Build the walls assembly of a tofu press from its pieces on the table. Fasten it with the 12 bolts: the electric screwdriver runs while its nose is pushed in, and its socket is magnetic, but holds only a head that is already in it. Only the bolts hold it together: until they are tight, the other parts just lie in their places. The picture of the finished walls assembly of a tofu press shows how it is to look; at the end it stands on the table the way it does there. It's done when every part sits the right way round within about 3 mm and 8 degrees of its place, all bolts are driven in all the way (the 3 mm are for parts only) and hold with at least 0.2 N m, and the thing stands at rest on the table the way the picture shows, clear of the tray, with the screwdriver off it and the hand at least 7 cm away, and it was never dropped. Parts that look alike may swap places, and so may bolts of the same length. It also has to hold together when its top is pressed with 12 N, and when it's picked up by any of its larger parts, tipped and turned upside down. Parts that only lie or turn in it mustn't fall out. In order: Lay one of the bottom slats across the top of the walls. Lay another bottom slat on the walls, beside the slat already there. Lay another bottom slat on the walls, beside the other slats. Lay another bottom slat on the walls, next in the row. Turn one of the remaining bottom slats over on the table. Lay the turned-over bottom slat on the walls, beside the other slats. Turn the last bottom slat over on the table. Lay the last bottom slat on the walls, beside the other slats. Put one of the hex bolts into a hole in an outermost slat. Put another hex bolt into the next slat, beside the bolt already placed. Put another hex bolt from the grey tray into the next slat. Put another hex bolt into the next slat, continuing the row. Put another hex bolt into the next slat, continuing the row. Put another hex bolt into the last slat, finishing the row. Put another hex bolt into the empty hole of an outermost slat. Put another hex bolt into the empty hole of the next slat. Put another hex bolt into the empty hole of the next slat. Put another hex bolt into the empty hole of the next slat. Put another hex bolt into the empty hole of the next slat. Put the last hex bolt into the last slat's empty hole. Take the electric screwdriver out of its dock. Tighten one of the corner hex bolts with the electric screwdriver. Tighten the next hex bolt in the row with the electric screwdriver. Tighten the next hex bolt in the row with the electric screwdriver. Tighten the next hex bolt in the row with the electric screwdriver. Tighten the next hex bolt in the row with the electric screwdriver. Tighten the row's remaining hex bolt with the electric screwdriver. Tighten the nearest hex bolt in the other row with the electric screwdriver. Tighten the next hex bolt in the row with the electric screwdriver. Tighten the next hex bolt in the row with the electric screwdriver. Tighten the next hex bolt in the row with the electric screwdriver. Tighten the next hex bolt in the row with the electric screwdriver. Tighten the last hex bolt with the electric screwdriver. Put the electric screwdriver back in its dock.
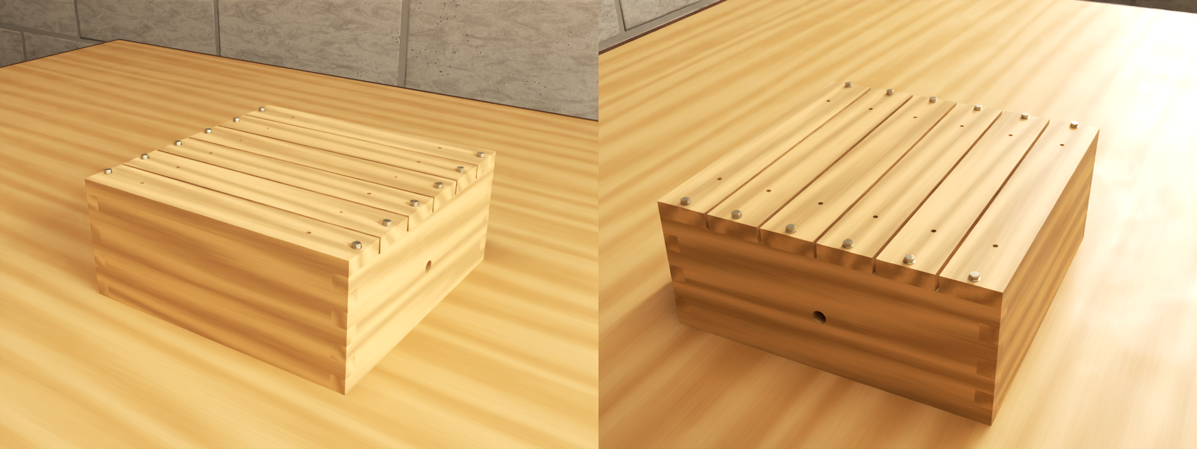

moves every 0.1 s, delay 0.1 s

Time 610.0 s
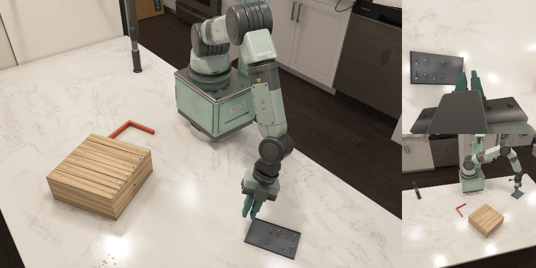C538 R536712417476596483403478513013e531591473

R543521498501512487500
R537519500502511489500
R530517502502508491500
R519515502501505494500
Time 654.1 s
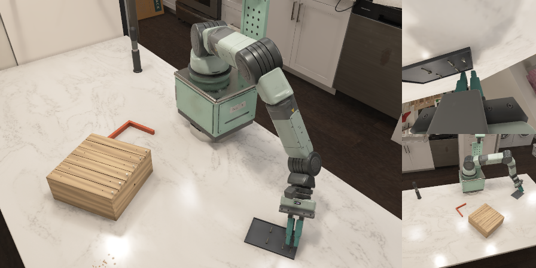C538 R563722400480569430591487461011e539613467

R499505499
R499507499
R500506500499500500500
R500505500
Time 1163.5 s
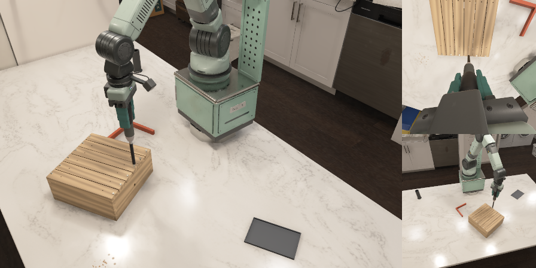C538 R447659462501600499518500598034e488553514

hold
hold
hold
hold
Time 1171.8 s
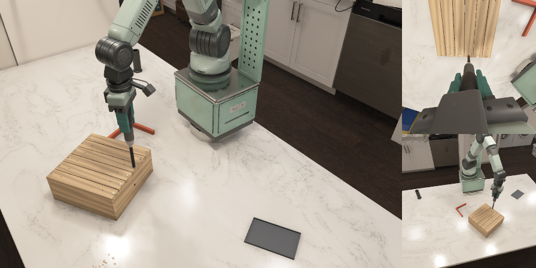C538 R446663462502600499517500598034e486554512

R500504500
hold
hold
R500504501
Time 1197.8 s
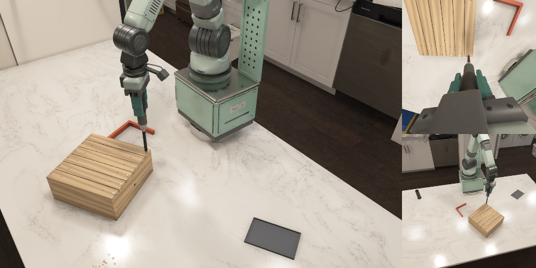C538 R454662480501600499518500598034e493548525

hold
R501504500
R500504500
hold
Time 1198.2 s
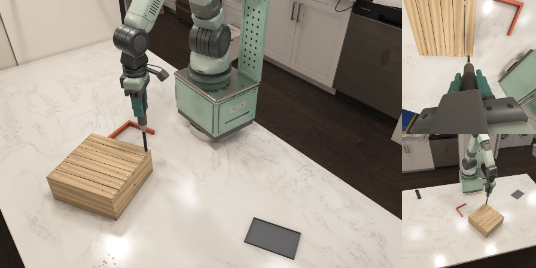C538 R454662480501600500518500598034e493548525

R500503500
hold
hold
R500504500
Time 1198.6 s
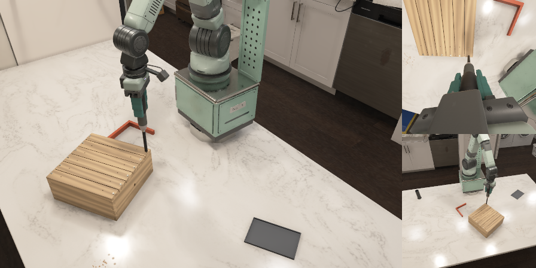C538 R454662480502600500518500598034e493548525

hold
hold
hold
hold
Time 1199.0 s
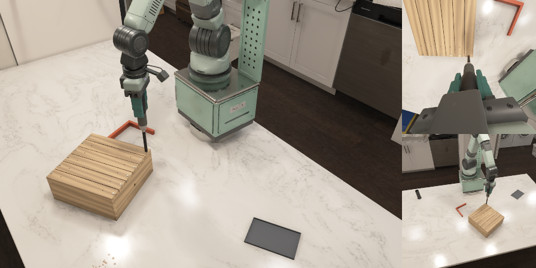C538 R454663480502600500518500598034e492548525

hold
R501504500
hold
hold
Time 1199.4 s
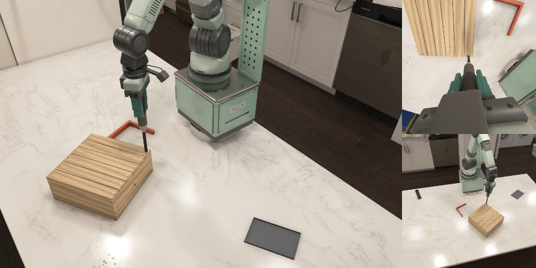C538 R454663480501600500518500598034e492548525

hold
hold
hold
R500504500
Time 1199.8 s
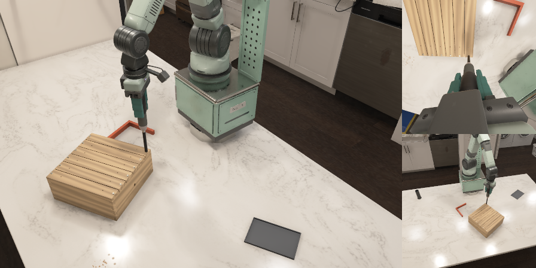C538 R454663480501600500518500598034e493548525

hold
hold
hold
hold
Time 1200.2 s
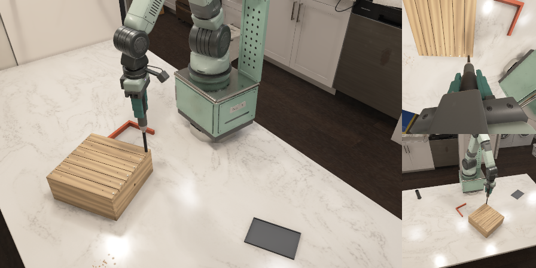C538 R454663480501600500518500598034e492548524

hold
R500504500
hold
hold
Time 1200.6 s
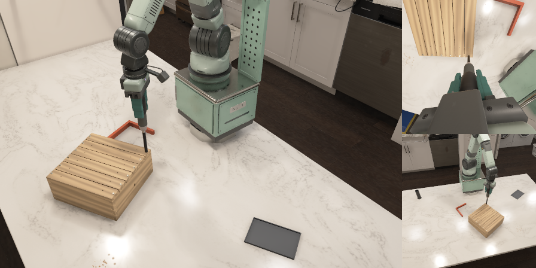C538 R454663480501600500518500598034e492548524

hold
hold
hold
R500504500
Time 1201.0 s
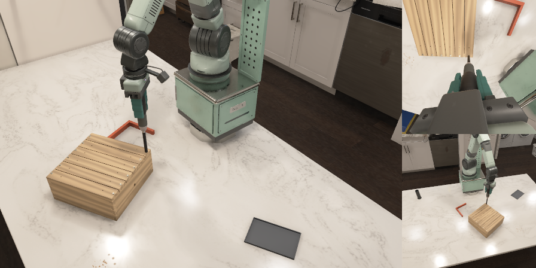C538 R454663480501600500518500598034e492548524

hold
hold
hold
hold
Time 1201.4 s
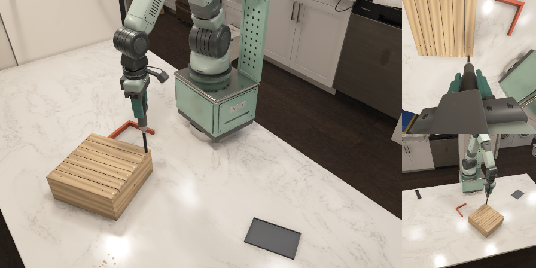C538 R454663480502600500518500598034e492548524

R500504500
hold
hold
hold
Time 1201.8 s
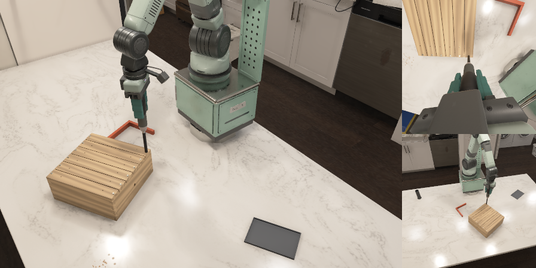C538 R454664480502600500518500598034e492548524

hold
R501504500
hold
hold
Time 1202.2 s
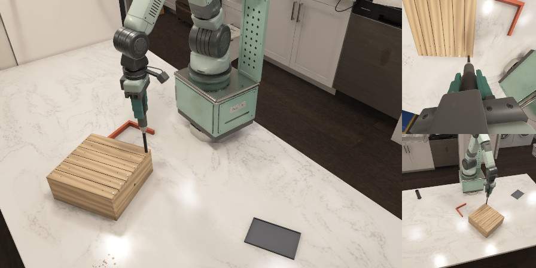C538 R454664480501600500516500599034e492548524

hold
R500504500
hold
hold
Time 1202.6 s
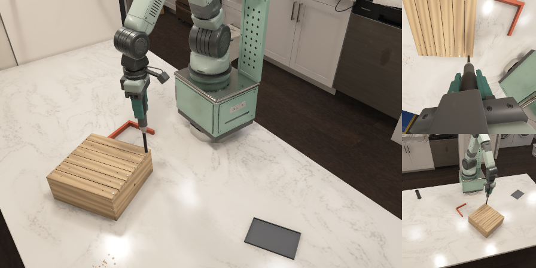C538 R454664480501600500517500598034e492548524

hold
hold
hold
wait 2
Re495501501
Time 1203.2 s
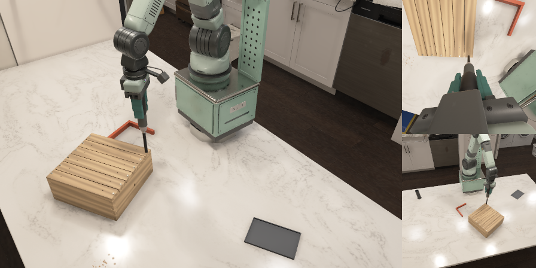C538 R454664480501600500518500598034e492548524

hold
hold
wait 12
R500502501
R500492501
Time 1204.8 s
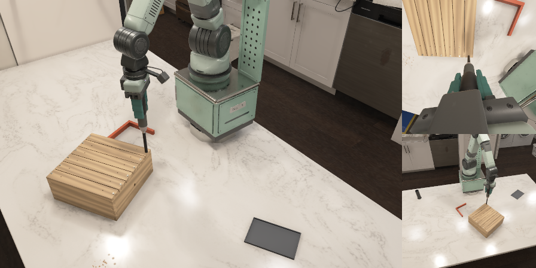C538 R454664480501600500517500598034e491548525

R501480501
R500471500
R498467501
R490464504500501500500
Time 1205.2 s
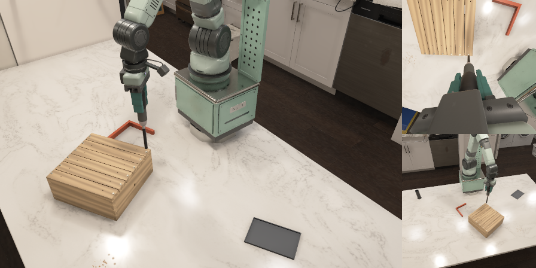C538 R454655480501600499518500598034e495546531

R480463508500503500500
R466475514500505500500
R456489520500506500500
R453498525500507500500
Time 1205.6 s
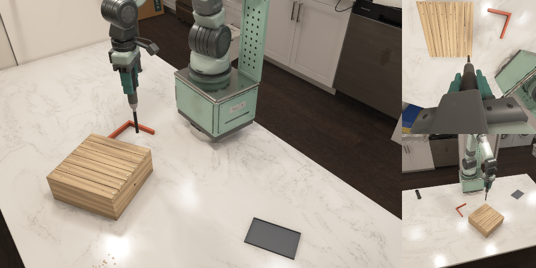C538 R446643484501600499521500598034e496545535

R454499528500507500500
R455499531500506501500
R458499532500506501500
R459500536501507500500
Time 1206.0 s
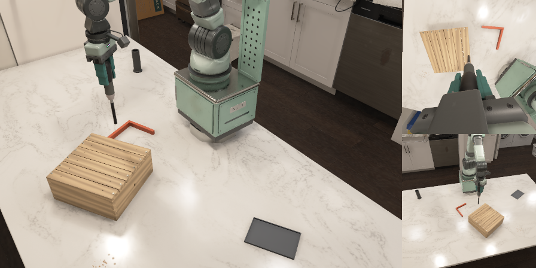C538 R427643496501600499531501595034e488546533

R461500538501506500500
R463500541500506500500
R466500542500506500500
R467500545500506501500
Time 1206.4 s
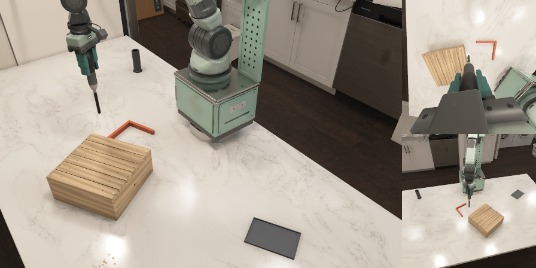C538 R410643512502600499539500592034e480549533

R470499546500506501500
R473499549500506500500
R477501551501506500500
R480503552500506500500
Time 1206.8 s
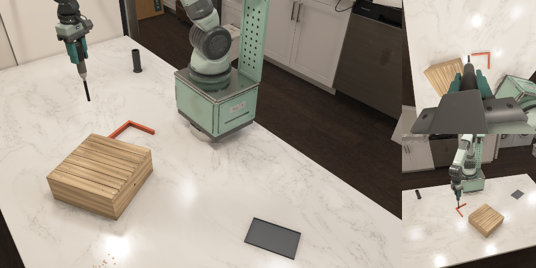C538 R398643533501600499548500588034e472552537

R482503553500506500500
R485502553500505500500
R488502554501505500500
R491501554501506500500
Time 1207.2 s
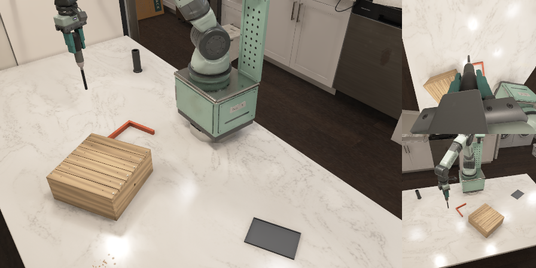C538 R390644555501600499555500584034e464555543

R492501553500506501500
R495502557500505501500
R499504557500505500500
R501503559500505500500
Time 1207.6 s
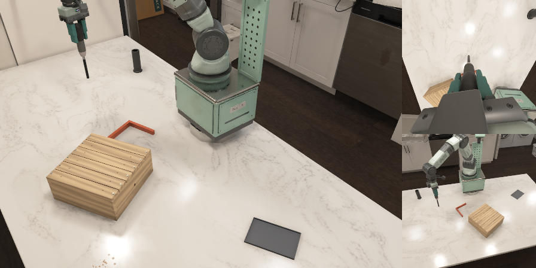C538 R387645578501600499561500579034e458558550

R501503557500505500500
R504502552501505500500
R509503551501505500500
R512503553500505500500
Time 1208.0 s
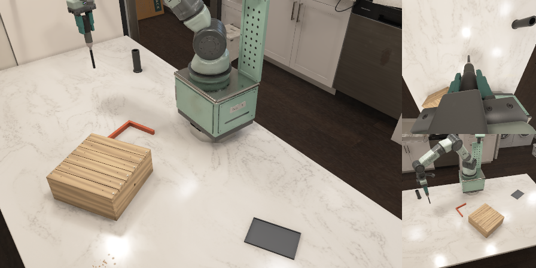C538 R389647605501600499568500574034e452563563

R513503555500505500500
R515504552500505500500
R518505549500505500500
R521504548500505500500
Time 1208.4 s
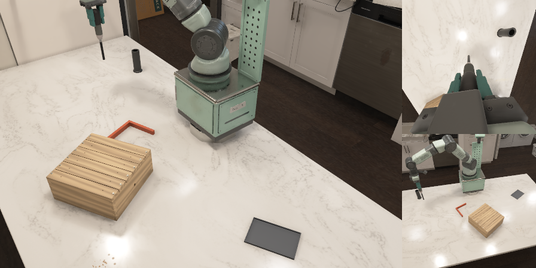C538 R396649628501600499573500568034e451567575

R523503550501505500500
R524504550501505500500
R525505549500505500500
R527505545500504500500
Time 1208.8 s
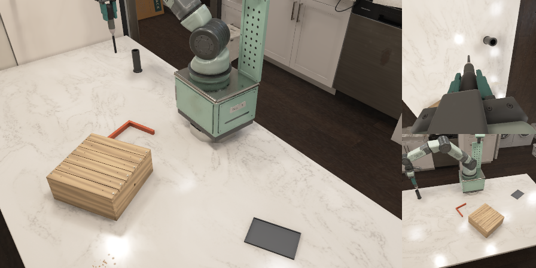C538 R405651646501600499577500563034e452571584

R530504543500504500500
R528504537500504500500
R524506531501504500500
R516509520
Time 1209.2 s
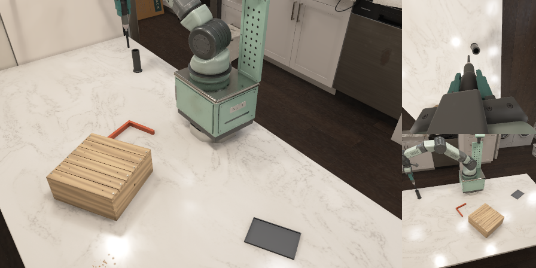C538 R418653666501600499581500558034e455576597

R508509510500501500500
R503506503
hold
hold
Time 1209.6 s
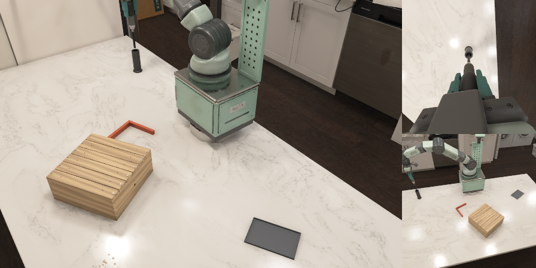C538 R421657670501600499582500557034e455577599

R500499500
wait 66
R500503500
R501509501
R502518501
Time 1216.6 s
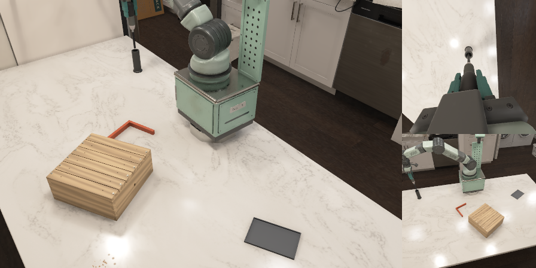C538 R421657670501600499582500557034e455577599

R502525502
R501530501
R500533501
R500532500
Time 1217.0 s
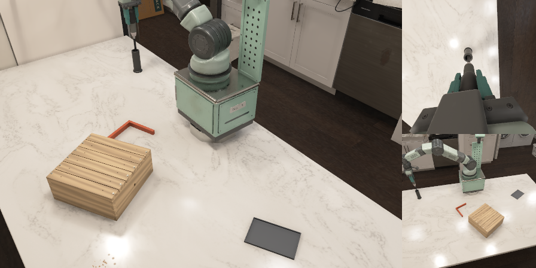C538 R422667670501600499582500557034e454581601

R500530499
R500523499
R500516500
R500508500
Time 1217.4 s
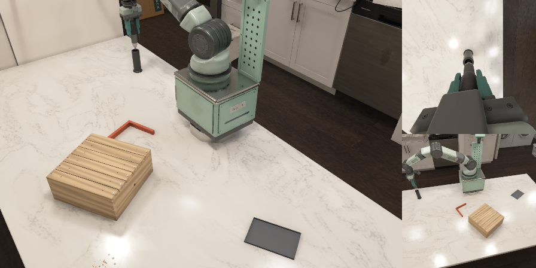C538 R422681670501600499582500557034e451586604

R500502500
hold
hold
hold
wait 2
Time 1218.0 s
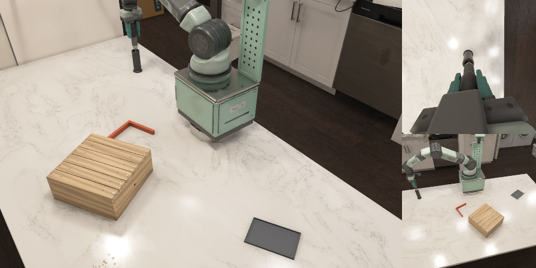C538 R422682670501600499582500557034e451587604

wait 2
R500501500
R499505500
R499508500
R499509500
R500507500
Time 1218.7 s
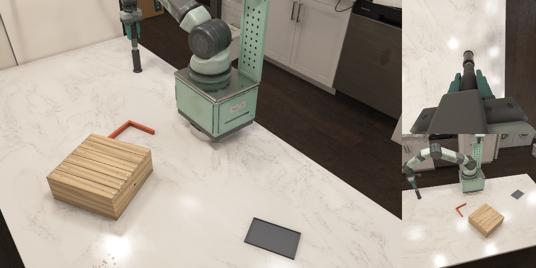C538 R422685670501600499582500557034e451588605

R500505500
R500502500
R500501500501500500500
hold
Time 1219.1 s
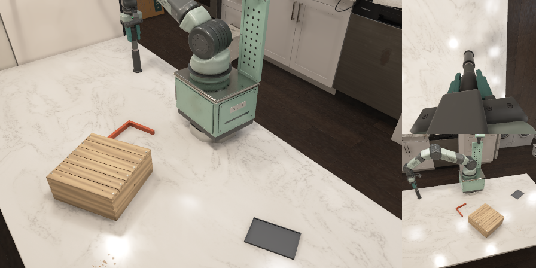C538 R422687670501600499582500557034e450589605

R500500501
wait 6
R500501501501500500518
hold
hold
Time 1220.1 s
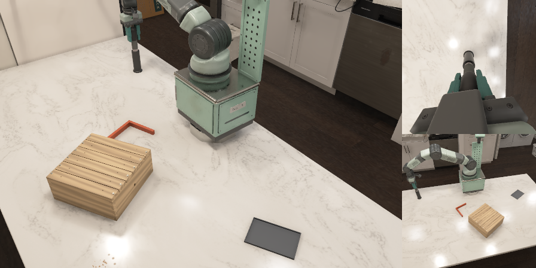C538 R422687670501600499582500557036e450589605

hold
hold
hold
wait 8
R501494500
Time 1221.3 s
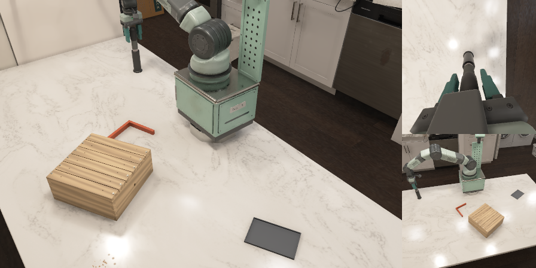C538 R422687670501600500582499557052e450589605

R501486500
R501474499
R502466499
R501461501
